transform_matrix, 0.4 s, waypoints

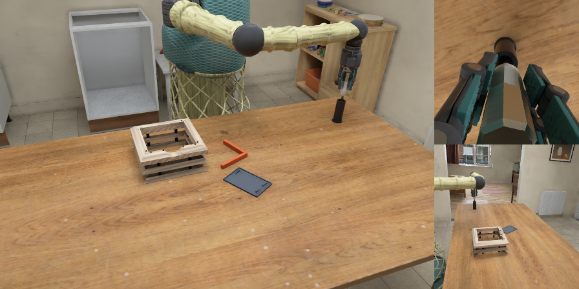R 641 329 184, 1 0 -100, 68 74 1, 31. Base. Camera 1705 -862 816, -74 39 -54, 46 89 1
matrix: -0.736 0.677 0.013 0.641 0.677 0.736 0.000 0.329 -0.010 0.008 -1.000 0.184; gripper: 0.031
base: 0.000 0.000 0.000

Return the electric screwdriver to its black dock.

matrix: -0.736 0.677 0.013 0.640 0.677 0.736 0.001 0.328 -0.009 0.010 -1.000 0.155; gripper: 0.000
